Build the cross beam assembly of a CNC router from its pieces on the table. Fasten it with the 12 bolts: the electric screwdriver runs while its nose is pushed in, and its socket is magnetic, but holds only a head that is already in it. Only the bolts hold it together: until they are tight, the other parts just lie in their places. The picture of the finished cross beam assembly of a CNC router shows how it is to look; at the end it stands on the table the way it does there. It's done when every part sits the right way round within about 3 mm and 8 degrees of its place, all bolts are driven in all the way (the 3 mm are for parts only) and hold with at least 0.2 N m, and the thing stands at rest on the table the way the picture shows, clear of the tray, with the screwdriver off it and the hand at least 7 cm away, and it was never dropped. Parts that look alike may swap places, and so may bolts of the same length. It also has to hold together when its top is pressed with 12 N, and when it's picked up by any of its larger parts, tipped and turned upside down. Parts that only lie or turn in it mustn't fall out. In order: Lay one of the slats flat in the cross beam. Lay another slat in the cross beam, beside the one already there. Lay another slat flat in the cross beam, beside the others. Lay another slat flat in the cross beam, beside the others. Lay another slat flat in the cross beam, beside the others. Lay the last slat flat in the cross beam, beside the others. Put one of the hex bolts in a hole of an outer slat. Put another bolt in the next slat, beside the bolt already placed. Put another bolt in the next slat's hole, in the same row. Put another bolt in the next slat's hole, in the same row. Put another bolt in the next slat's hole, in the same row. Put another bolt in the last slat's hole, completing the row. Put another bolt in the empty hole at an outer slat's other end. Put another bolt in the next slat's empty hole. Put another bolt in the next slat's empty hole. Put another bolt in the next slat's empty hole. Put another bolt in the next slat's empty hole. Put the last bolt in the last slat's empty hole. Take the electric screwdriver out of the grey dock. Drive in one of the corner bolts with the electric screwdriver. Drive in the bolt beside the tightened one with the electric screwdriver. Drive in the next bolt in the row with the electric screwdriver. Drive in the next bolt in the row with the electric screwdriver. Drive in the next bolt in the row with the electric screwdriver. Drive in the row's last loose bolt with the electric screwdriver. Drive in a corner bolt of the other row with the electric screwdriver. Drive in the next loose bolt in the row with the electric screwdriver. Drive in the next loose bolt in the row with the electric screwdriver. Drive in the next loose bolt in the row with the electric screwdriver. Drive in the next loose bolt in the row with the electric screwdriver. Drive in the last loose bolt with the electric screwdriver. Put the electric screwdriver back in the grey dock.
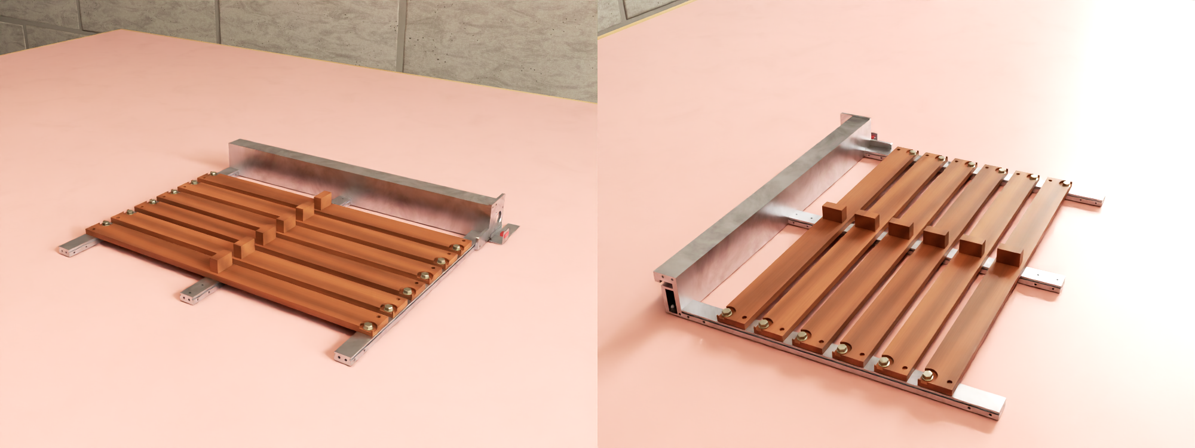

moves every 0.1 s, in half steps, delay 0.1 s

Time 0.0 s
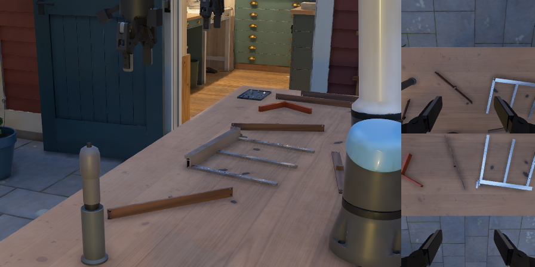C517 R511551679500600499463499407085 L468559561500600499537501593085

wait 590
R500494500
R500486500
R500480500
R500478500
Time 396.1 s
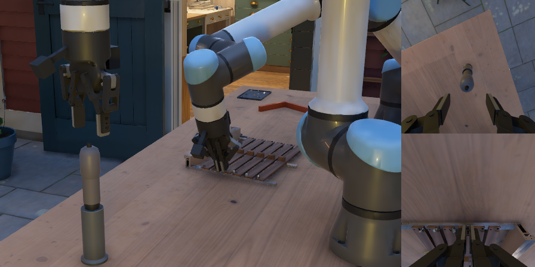C517 R516622576519592533413501549006 L456568476500600500429500570062

hold
hold
hold
hold
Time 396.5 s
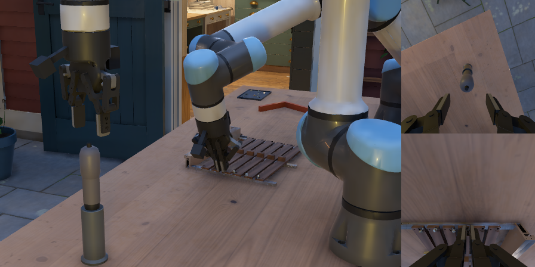C517 R516622576519592533413501549006 L456568476500600500429500570062

R500498500
R500496500
hold
R501500497
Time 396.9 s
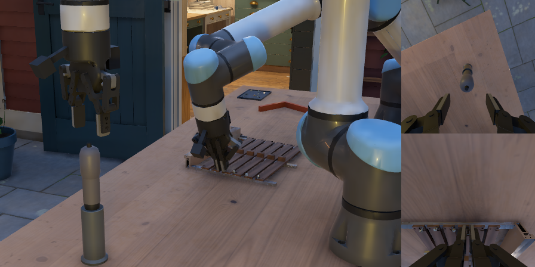C517 R516622576519592533413501549006 L456568476500600500429500570062

R502502499
R500502500
R500502500
R500504500
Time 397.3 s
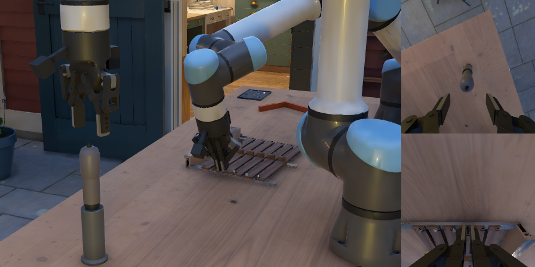C517 R516622576519592533413501549006 L456568476500600500429500570062

R502506499
hold
R500504500
hold
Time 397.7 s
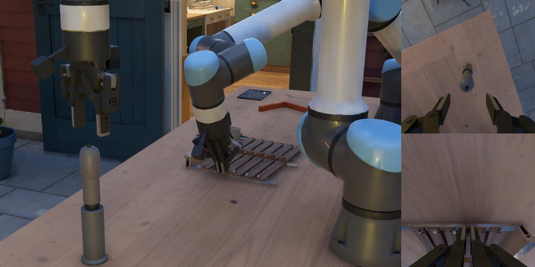C517 R516623576519592533413501549006 L456568476500600500429500570062

R500502500
hold
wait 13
R500500500500500500514
R500500500500500500506
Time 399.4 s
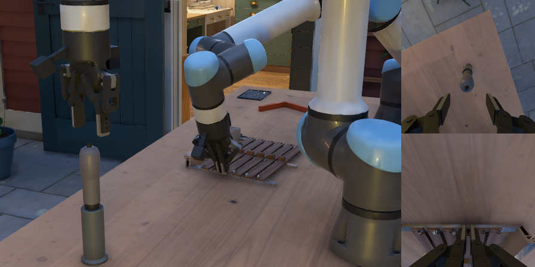C517 R516623576519592533413501549006 L456568476500600500429500570062

hold
hold
hold
hold
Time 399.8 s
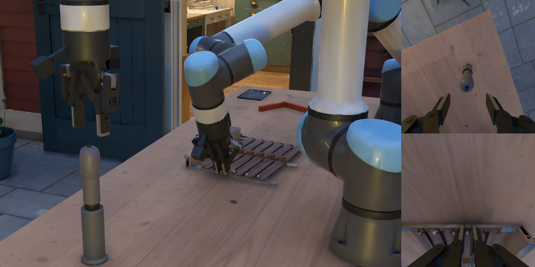C517 R516623576519592533413501549012 L456568476500600500429500570062

R500496500
R500490500
R500482500
R499478503
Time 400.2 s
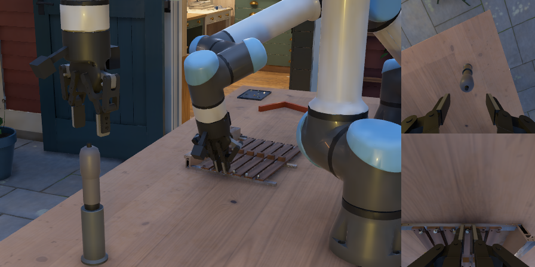C517 R516622576519592533413501549012 L456568476500600500429500570062

R501470513
R506462531498502501500
R509462553496508502500
R513470580493512503500
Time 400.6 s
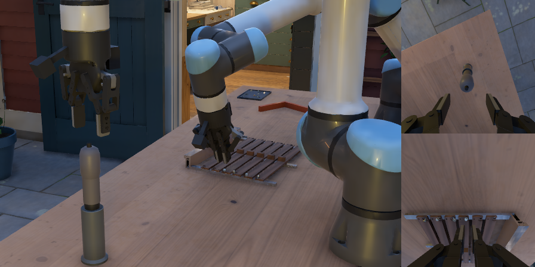C517 R517616579519593533413501550012 L456568476500600500429500570062

R517482596491516504500
R519490602490518507500
R519496602489520510500
R519498602489522510500
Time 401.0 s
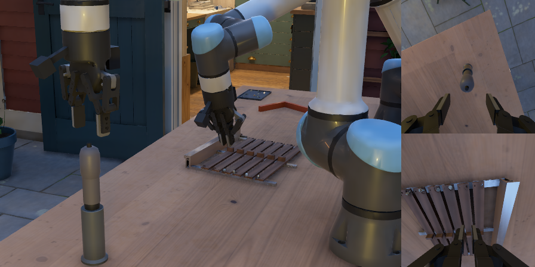C517 R521612601519596523420501561012 L456568476500600500429500570062

R517500602489524510500
R517500602489524510500
R515500601488526512508
R514502604489526514500
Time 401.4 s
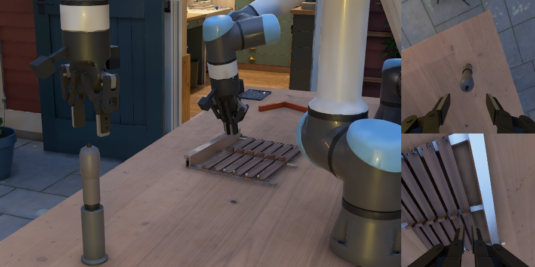C517 R524612620515598513431501572012 L456568476500600500429500570062

R514502604490526516500
R514502606490528516500
R515500603490530516500
R514500600492530517500
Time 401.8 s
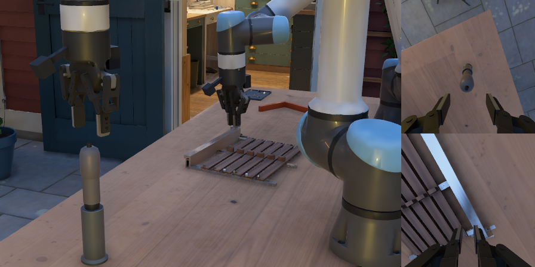C517 R527612643505600502447501585020 L456568476500600500429500570062

R514500600493530519500
R515500601493530519500
R515500603494532520500
R515500603497532521500
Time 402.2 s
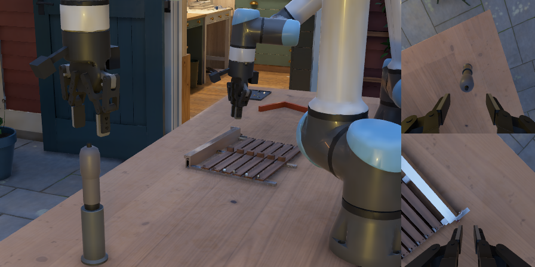C517 R530612665491600496468501595020 L456568476500600500429500570062

R516500605499532521500
R515500603499532521500
R517500602499532521500
R516500601501532522500
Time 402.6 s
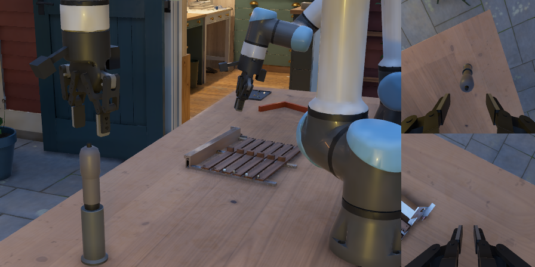C517 R534612688475597497491501600020 L456568476500600500429500570062

R515500601503532521500
R515502601503532521500
R514502604505530520500
R514500604507530519500
